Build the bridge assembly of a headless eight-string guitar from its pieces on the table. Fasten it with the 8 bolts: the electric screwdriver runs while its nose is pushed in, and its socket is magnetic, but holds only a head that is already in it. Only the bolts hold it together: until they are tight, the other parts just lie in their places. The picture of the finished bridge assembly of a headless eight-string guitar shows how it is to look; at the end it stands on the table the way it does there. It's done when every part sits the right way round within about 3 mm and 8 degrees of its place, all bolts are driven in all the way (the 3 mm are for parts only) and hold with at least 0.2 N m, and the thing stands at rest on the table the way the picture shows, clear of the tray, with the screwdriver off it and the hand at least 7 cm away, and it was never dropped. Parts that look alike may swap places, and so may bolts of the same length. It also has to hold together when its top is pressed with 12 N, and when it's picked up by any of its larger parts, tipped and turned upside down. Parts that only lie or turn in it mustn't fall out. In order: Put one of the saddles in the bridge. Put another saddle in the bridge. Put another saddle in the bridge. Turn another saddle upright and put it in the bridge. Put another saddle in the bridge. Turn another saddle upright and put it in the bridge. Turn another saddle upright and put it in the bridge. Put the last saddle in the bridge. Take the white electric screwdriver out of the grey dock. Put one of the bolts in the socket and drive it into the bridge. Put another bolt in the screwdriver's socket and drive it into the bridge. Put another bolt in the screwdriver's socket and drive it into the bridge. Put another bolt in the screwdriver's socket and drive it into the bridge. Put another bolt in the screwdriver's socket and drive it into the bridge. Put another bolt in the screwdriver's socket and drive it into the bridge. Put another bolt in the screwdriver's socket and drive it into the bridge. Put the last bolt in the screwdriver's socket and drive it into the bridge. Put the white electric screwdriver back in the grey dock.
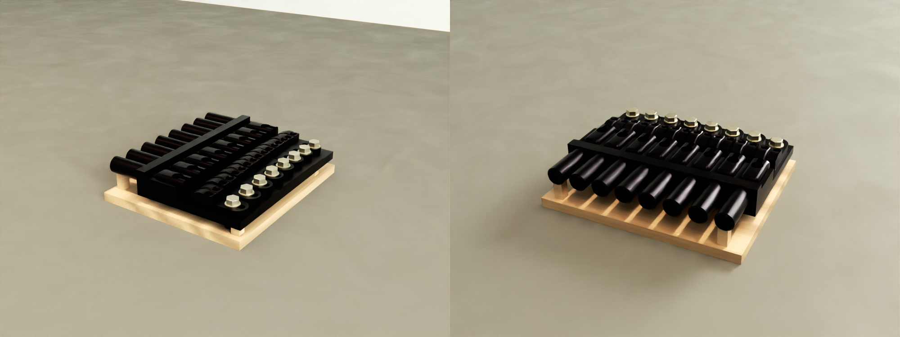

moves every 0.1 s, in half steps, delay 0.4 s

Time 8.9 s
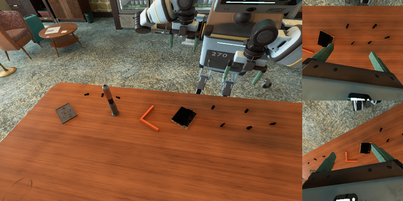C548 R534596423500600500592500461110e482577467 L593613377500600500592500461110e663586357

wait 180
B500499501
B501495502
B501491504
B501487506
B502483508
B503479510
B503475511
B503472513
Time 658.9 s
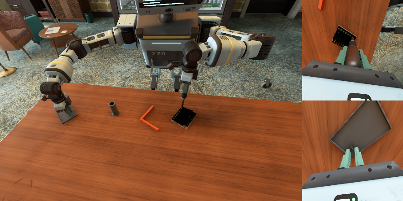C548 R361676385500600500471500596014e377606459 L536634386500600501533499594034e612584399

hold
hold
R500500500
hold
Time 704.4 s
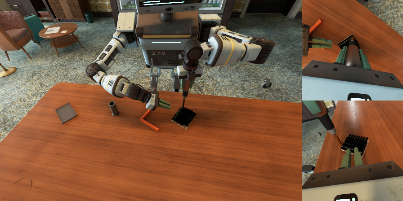C548 R516656377586550493491500400011e407630427 L538633389500600500599500512034e614589398

L498502499500462500500
L498502499500462500500
L500502500500464500500
L500504500499464502500
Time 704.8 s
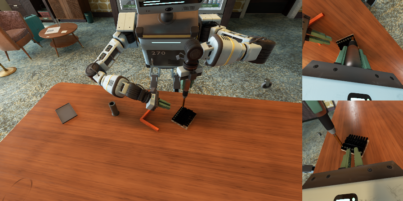C548 R516656377586550493491500400011e407631427 L538633389500600500594500535034e614588399

L500504500499462502500
L500504500500470500500
L500504500500484500500
hold
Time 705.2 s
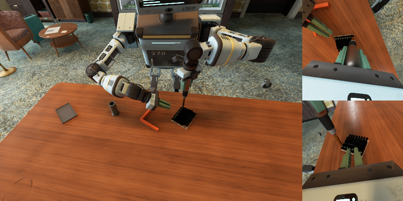C548 R516656377586550493491500400011e407631426 L538633389500600501581500559034e614587399

hold
hold
hold
hold
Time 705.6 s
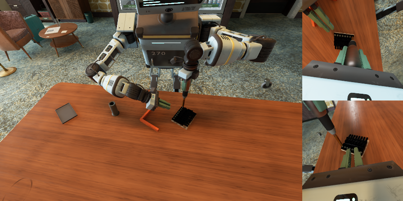C548 R516656377586550493491500400011e407631427 L538634389500600500569500573034e614587399

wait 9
L500502500
L499498497
L499496497
hold
hold
L500500500
L500500500500504500500
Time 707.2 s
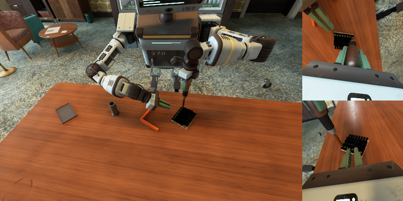C548 R516656377586550493491500400011e407631426 L538633389500600501569500573034e614587399

L498500499500516500500
L498502499500530500500e500498500
L501502498500536500500
L502502501499538502500
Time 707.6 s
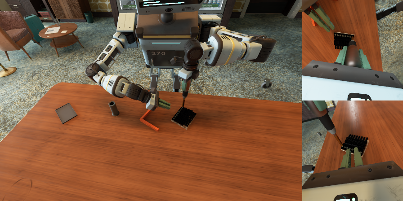C548 R516656377586550493491500400011e407631426 L538633389500600500569500572034e614587399

L502504501499538502500
L499504502500538500500
L500502500500536500500
L500504500500536500500
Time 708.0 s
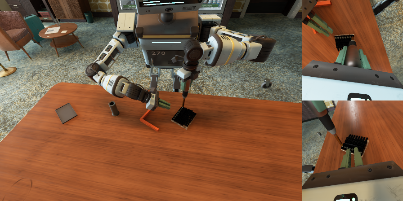C548 R516656377586550493491500400011e407631427 L538633389500600501585500553034e614587399

L500504500500538500500
L500504500500536500500
L500504500500522500500
hold
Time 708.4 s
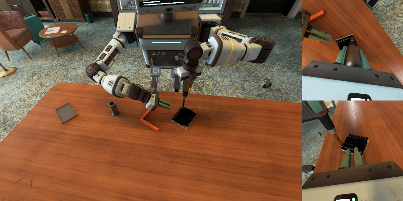C548 R516656377586550493491500400011e407631427 L538633389500600500596500528034e614588399

hold
hold
hold
hold
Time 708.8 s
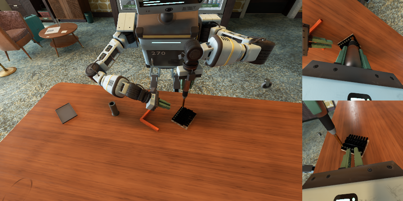C548 R516656377586550493491500400011e407631427 L538634389500600500599500511034e614589398

hold
hold
hold
hold
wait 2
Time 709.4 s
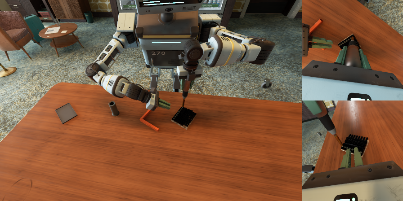C548 R516656377586550493491500400011e407631427 L538634389500600500599500511034e614589398

hold
hold
hold
hold
L500502500
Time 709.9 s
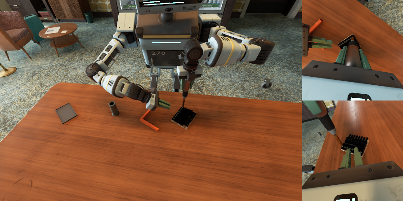C548 R516656377586550493491500400011e407631427 L538634389500600500599500511034e614589398

L502498501
L502496501
hold
L500500500
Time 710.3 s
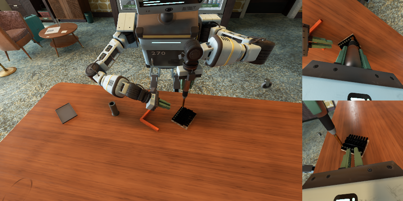C548 R516656377586550493491500400011e407631427 L538634389500600500599500511034e614589398

hold
L500500500500494500500
L502502501500478500500e504492502
L501502503500466500500
L499502502500464500500
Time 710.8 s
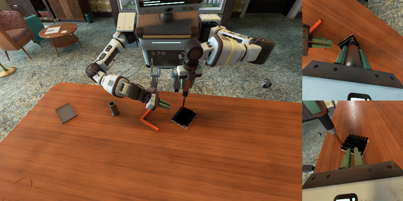C548 R516656376586550493491500400011e407631427 L538633389500600500599500511034e614589398

L498502499500464500500
L498502499500462500500
L499502497500462500500
L501502498500462500500
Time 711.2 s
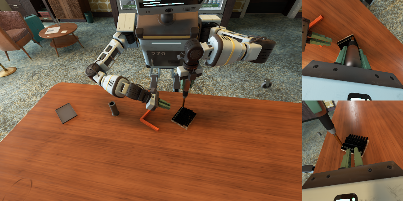C548 R516656377586550493491500400011e407631426 L538633390500600500596500528034e614588399

L503504499500462500500
L502504501500462500500e504492502
L502504501500470500500
hold
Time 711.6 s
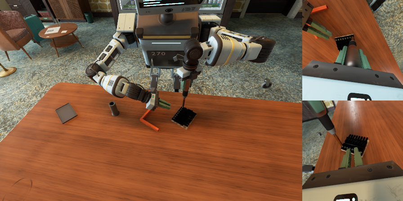C548 R516656377586550493491500400011e407631426 L538633389500600501584500554034e614587399

L500504500500496500500
hold
hold
hold
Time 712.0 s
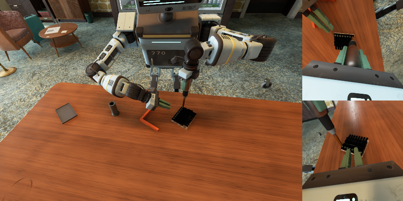C548 R516656377586550493491500400011e407630427 L538634389499600500569500572034e615586399

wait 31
L499500497
L499496497
L497496496
hold
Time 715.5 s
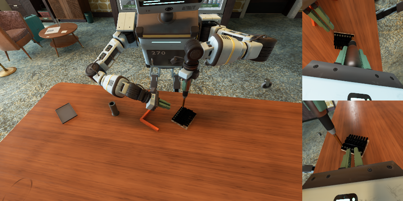C548 R516656377586550493491500400011e407630427 L538634390499600500569500573034e615586399

L498498499
hold
L500500500500510500500
L498500499500526500500
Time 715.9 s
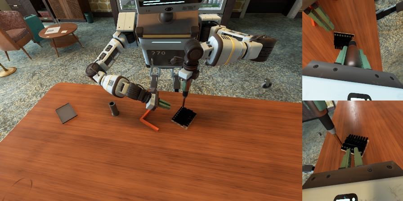C548 R516656376586550493491500400011e407630427 L538633389500600501569500573034e614586399

L500500500500534500500
L500502500500536500500
L502502501500538500500
L502502501500538500500
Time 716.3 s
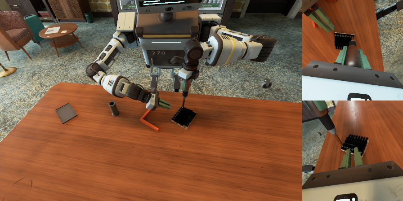C548 R516656377586550493491500400011e407630427 L538633389500600500573500569034e614586399

L502502501500538500500
L500502500500536500500
L498504499500536500500e498500499
L498504499500538500500
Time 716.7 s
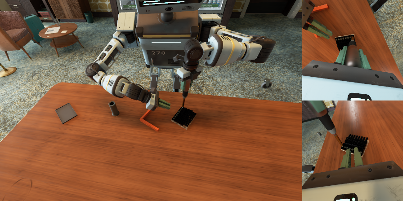C548 R516656377586550493491500400011e407630427 L538633389500600500589500546034e614588399

L498502499500528500500
L500504500500512500500
hold
L500502500
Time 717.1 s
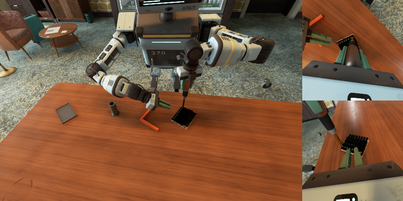C548 R516656377586550493491500400011e407630427 L538633389500600500599500517034e614588399

hold
hold
hold
hold
